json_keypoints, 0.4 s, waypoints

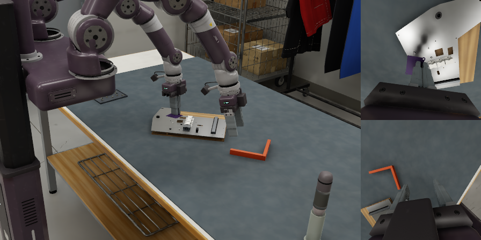R 483 -330 187, 13 -21 -97, -85 -53 0, 64. L 511 43 90, 1 -13 -99, 97 24 -2, 5. Base. Camera -418 -1230 845, 53 71 -45, 81 -59 2
{"right": {"points": [467.1, -305.1, 303.2, 519.0, -307.9, 187.0, 447.1, -352.3, 186.7]}, "left": {"points": [509.5, 58.2, 208.8, 522.7, 45.6, 89.5, 498.4, 39.5, 90.1]}, "base": [0.0, 0.0, 0.000]}

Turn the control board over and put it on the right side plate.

{"right": {"points": [466.7, -305.5, 302.4, 518.5, -308.4, 186.3, 446.6, -352.7, 186.0]}, "left": {"points": [511.9, 54.2, 207.2, 524.9, 42.3, 87.8, 499.5, 40.5, 87.9]}, "base": [0.0, 0.1, 0.000]}
